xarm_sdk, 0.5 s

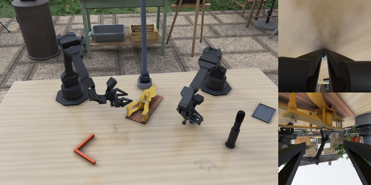R 263 -127 116, -30 91 -30, -95 -32 -4, 66. L 383 221 14, -32 44 -84, -81 -59 0, 6. Camera 1282 -183 918, -79 9 -60, 11 99 0
right.set_servo_cartesian([262.8, -127.5, 116.3, -172.1, 72.3, -63.6])
right.set_gripper_position(845)
left.set_servo_cartesian([382.7, 221.4, 14.0, -179.9, 32.7, -54.0])
left.set_gripper_position(74)

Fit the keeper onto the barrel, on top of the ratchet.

right.set_servo_cartesian([262.8, -127.7, 115.5, -168.2, 71.2, -59.3])
left.set_servo_cartesian([382.3, 221.7, 17.5, -179.9, 33.0, -54.0])
left.set_gripper_position(0)
